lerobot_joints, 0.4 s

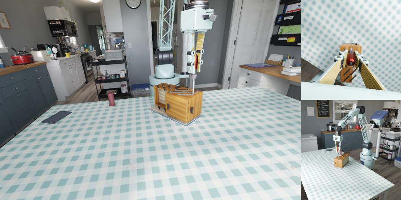R joints -2 17 112 0 51 152, 657 26 290, 0 1 -100, 50 -87 -1, 27. Torso joints 11. Base. Camera 1327 -249 430, -92 7 -39, 10 99 -6
{"j1.pos": -2.2, "j2.pos": 16.8, "j3.pos": 112.1, "j4.pos": 0.2, "j5.pos": 50.8, "j6.pos": 151.7, "grip.pos": 15, "t1.pos": 11.4, "forward.pos": 0.0, "left.pos": 0.0, "turn_left.pos": 0.0}

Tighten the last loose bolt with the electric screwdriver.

{"j1.pos": -2.0, "j2.pos": 17.0, "j3.pos": 112.3, "j4.pos": 0.2, "j5.pos": 50.4, "j6.pos": 151.6, "grip.pos": 0, "t1.pos": 11.3, "forward.pos": 0.0, "left.pos": 0.0, "turn_left.pos": 0.0}
